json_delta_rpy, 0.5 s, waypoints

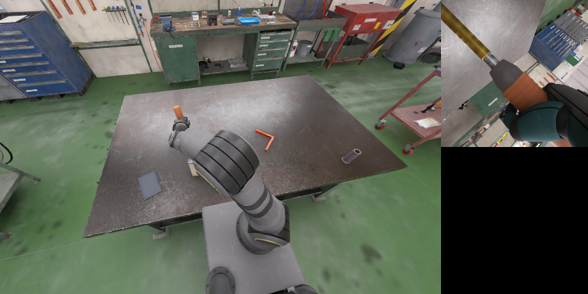R 558 186 1064, 76 -62 -20, 57 78 -24, 0, tips 30 55 85, 17 30 60, 5 29 59. Base. Camera 12 145 1542, 58 -12 -81, -20 -98 0

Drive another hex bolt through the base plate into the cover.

{"arm": {"position": {"x": 2.6, "y": -0.7, "z": -7.6}, "rotation": {"roll": 0.4, "pitch": -0.1, "yaw": 0.2}, "thumb": {"thumb_x": -1.8, "thumb_y": 3.4, "thumb_z": -1.6}, "index": {"index_x": 1.7, "index_y": 8.0, "index_z": -13.0}, "middle": {"middle_x": 0.0, "middle_y": 10.5, "middle_z": -11.5}}, "base": {"forward": 0.0, "left": 0.2, "turn_left": 0.0}}
